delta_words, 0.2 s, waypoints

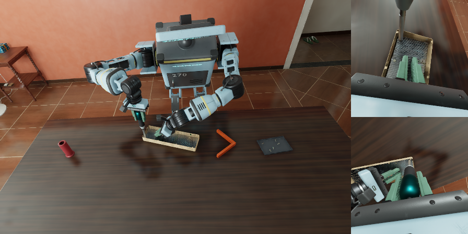R -241 715 744, 0 100 -1, -96 0 27, 34. L -171 853 757, -68 71 19, 27 0 96, 9. Base. Camera 887, -6 69 72, 100 8 0

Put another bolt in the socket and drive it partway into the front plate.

R down 2 close 14 L right 1 near 1 tipaway 0 open 1 B500500500
